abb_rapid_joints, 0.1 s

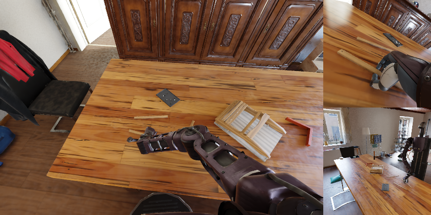R joints 49 -1 -115 54 9 -57 136, 489 57 -1, 16 20 -97, 92 -39 7, 7, tips 15 25 91, 15 52 92, 5 36 62, -8 34 55, -18 33 50. Torso joints 799. Base. Head -4 53. Camera 124 -6 752, 60 -4 -80, -7 -100 0
MoveAbsJ [48.8,-1.0,-115.4,54.5,9.3,-57.1,135.7], vmax, fine, tool0;
g_MoveTo 6.9;
Set_thumb [14.6,24.8,90.8];
Set_index [15.0,52.2,91.9];
Set_middle [5.1,36.3,62.3];
Set_ring [-8.1,33.9,55.0];
Set_little [-17.5,32.8,49.8];
Set_torso [799.5];
Set_base [0.0,0.0,0.0];
Set_head [-4.0,53.1];

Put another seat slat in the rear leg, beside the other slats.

MoveAbsJ [48.7,-1.1,-115.4,53.9,9.2,-56.9,135.7], vmax, fine, tool0;
g_MoveTo 2.4;
Set_thumb [14.6,27.5,90.6];
Set_index [15.5,47.1,92.0];
Set_middle [5.0,36.3,62.3];
Set_ring [-8.1,33.9,55.5];
Set_little [-17.5,32.8,49.5];
Set_base [0.0,-0.1,0.0];
